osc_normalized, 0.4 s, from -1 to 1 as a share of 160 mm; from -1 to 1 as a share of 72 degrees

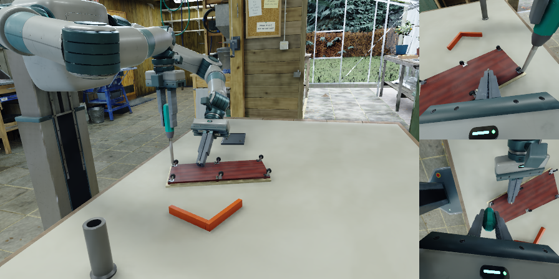R 440 -64 923, 0 0 -100, 96 -28 0, 28. L 540 -58 792, 0 -79 -61, -100 0 0, 2. Base. Camera 882 -897 1156, -33 89 -30, 94 33 -5

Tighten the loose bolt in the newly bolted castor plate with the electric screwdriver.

[0.007, -0.010, -0.018, 0.000, 0.000, 0.000, 1.00, 0.000, 0.000, 0.000, 0.000, 0.000, 0.000, 1.00, 0.000, 0.000, 0.000]
